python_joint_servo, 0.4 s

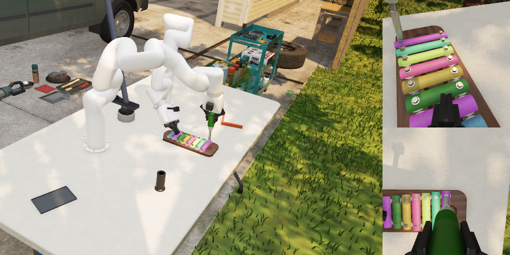R joints 3 21 36 103 -2 52 -55, 516 24 185, -1 22 -98, 100 4 0, 36. L joints 40 11 24 152 -122 48 158, 333 -1 49, 78 -25 -57, -30 -95 0, 0. Camera 1058 -1475 1010, -35 80 -49, 88 46 12
right.servo_j([0.044, 0.375, 0.628, 1.806, -0.037, 0.908, -0.966])
right.gripper.move(0.036)
left.servo_j([0.693, 0.189, 0.420, 2.649, -2.123, 0.829, 2.766])
left.gripper.move(0.000)

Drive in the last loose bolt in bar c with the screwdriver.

right.servo_j([0.061, 0.385, 0.621, 1.788, -0.053, 0.922, -0.947])
right.gripper.move(0.026)
left.servo_j([0.691, 0.200, 0.418, 2.649, -2.128, 0.827, 2.767])
left.gripper.move(0.001)
